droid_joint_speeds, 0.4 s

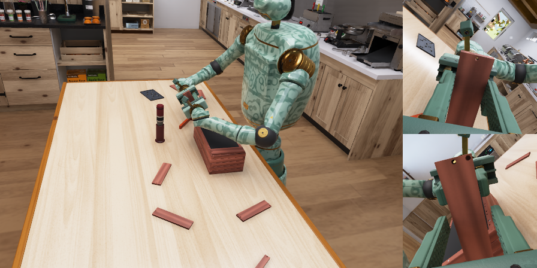R joints 29 40 -45 95 -59 63 -85, 418 -66 925, 0 100 -1, 87 0 -50, 52. L joints 40 29 -56 95 -61 47 -71, 434 -43 954, 0 -100 -1, -86 -1 50, 37. Torso joints 327. Base. Camera 786 1293 1575, -26 -82 -51, -96 26 7

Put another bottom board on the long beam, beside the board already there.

[-0.05, 0.14, 0.07, -0.03, 0.06, 0.16, -0.11, 0.53, 0.09, 0.18, -0.03, 0.23, -0.02, -0.01, 0.24, 0.68, 0.000, 0.000, 0.000, 0.000]
